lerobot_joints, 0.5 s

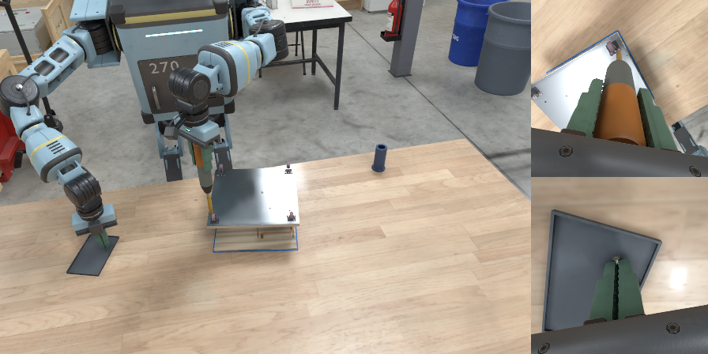R joints 96 38 -121 78 -89 53 -149, 506 -293 15, 0 0 -100, -20 98 0, 2. L joints 114 5 -97 57 -80 89 -2, 580 32 309, 1 0 -100, -80 -60 -1, 34. Torso joints 486. Base. Camera 1445 56 927, -77 12 -62, 18 98 -4
{"right_j1.pos": 96.1, "right_j2.pos": 37.6, "right_j3.pos": -121.1, "right_j4.pos": 77.6, "right_j5.pos": -89.4, "right_j6.pos": 52.7, "right_j7.pos": -149.5, "right_grip.pos": 2, "left_j1.pos": 113.6, "left_j2.pos": 5.1, "left_j3.pos": -96.8, "left_j4.pos": 56.5, "left_j5.pos": -80.0, "left_j6.pos": 89.4, "left_j7.pos": -2.3, "left_grip.pos": 31, "t1.pos": 485.8, "forward.pos": 0.0, "left.pos": 0.0, "turn_left.pos": 0.0}

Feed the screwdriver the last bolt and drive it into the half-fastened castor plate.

{"right_j1.pos": 96.4, "right_j2.pos": 37.8, "right_j3.pos": -121.2, "right_j4.pos": 78.1, "right_j5.pos": -89.5, "right_j6.pos": 52.9, "right_j7.pos": -149.2, "right_grip.pos": 0, "left_j1.pos": 115.9, "left_j2.pos": 4.4, "left_j3.pos": -95.5, "left_j4.pos": 54.5, "left_j5.pos": -78.8, "left_j6.pos": 92.1, "left_j7.pos": -3.3, "left_grip.pos": 1, "t1.pos": 485.9, "forward.pos": 0.1, "left.pos": 0.0, "turn_left.pos": 0.0}
